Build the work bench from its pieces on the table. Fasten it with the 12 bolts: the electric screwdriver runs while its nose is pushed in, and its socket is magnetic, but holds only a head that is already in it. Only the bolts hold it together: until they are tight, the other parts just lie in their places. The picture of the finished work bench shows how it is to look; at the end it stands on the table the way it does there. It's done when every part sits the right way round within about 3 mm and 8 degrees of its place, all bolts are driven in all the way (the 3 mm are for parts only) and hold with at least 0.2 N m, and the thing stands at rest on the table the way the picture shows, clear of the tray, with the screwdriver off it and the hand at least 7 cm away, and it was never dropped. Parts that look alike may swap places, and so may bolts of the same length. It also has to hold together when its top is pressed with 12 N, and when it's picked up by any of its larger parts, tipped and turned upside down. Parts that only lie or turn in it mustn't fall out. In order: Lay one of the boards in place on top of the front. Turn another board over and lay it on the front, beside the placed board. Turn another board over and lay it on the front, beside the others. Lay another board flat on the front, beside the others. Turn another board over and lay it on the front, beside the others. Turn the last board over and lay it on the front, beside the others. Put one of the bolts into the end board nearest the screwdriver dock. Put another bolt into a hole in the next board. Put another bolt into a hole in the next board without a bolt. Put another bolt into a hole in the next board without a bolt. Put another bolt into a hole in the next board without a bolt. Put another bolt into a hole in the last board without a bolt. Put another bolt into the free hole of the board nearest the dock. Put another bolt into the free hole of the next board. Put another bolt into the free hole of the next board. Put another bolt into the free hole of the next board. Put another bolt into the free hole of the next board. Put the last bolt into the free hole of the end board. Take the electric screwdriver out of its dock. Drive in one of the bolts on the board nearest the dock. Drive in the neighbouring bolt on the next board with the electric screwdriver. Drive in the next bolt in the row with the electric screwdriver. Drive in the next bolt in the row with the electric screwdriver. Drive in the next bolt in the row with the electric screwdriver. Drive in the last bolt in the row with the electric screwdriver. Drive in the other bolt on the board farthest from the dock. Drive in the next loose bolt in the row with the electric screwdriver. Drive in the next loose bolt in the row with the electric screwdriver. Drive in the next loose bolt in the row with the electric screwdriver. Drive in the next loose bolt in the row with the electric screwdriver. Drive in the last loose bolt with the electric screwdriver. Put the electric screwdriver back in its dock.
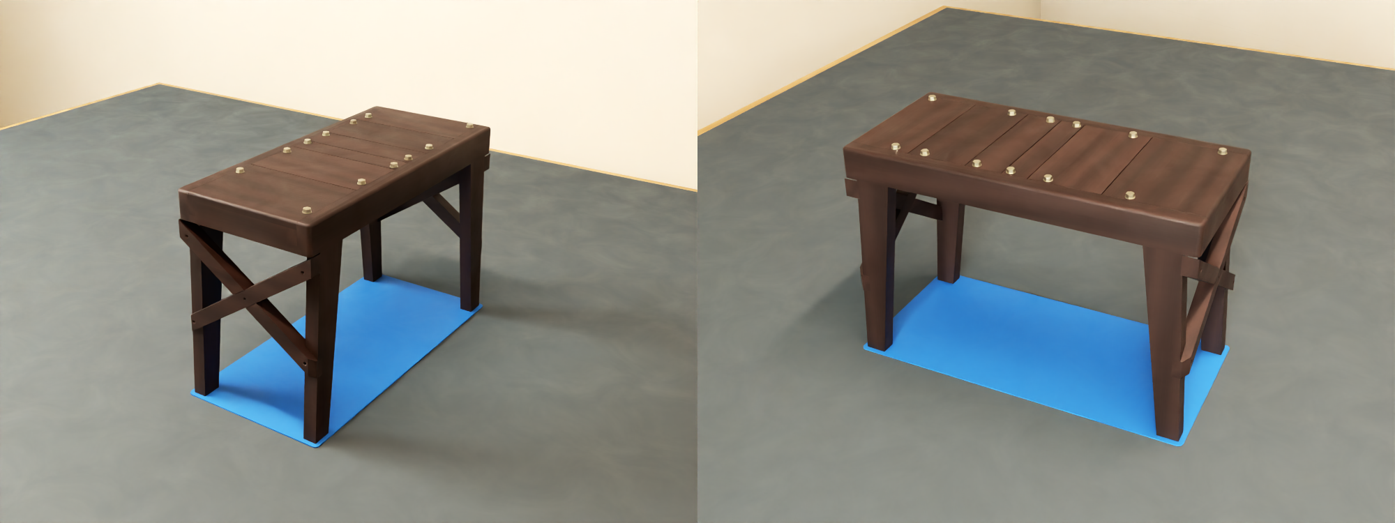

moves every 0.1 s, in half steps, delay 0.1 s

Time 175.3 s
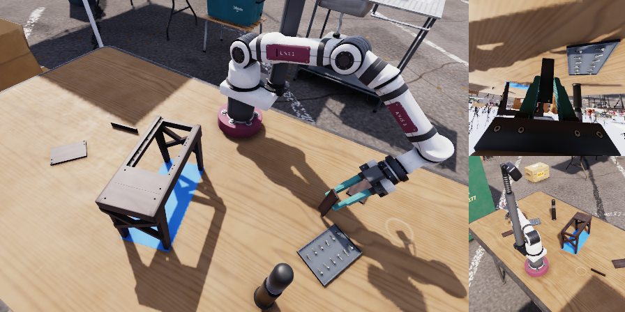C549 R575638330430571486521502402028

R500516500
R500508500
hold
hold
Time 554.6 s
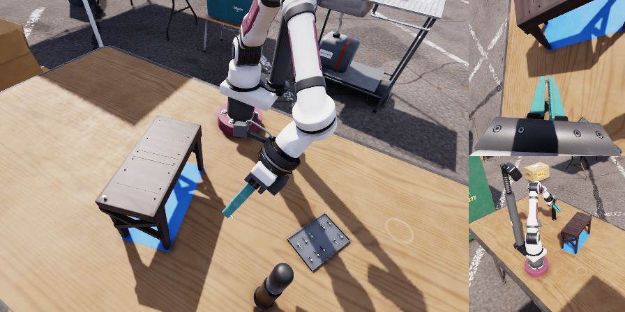C549 R502610307449583479537544582006

R397454525518494540500
R397454529521494541500
R396458536524496542500
R397464541529498543500
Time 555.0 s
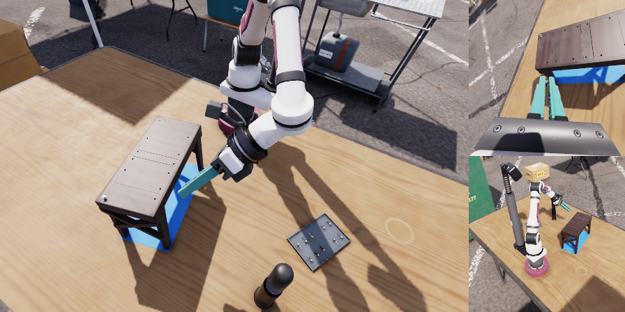C549 R477598313426566486518540590006

R398476547537500544500
R398490556544500544500
R412508552545498539500
R434524542540498530500
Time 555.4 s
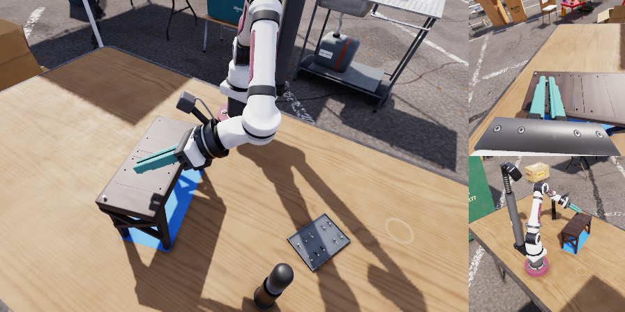C549 R455594323409543500508517598006

R460532527530500520500
R482534513515500510500
R493526504506500503500
R498518501503500501500
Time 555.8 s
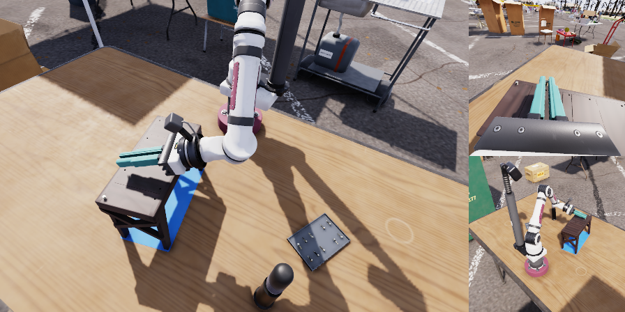C549 R447601328405531506506500600006

R500510500
hold
hold
hold
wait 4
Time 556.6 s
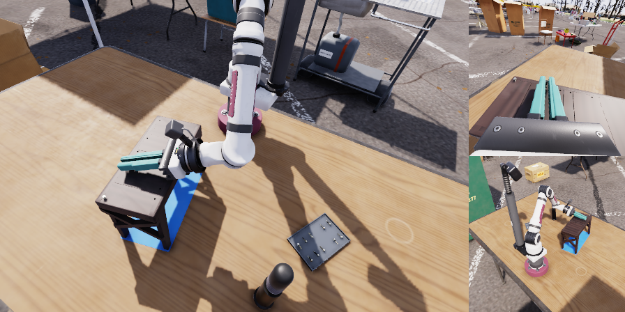C549 R447603328405531506506499600006

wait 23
R501502502
R503504501
R502506499
R497504499
R497504499
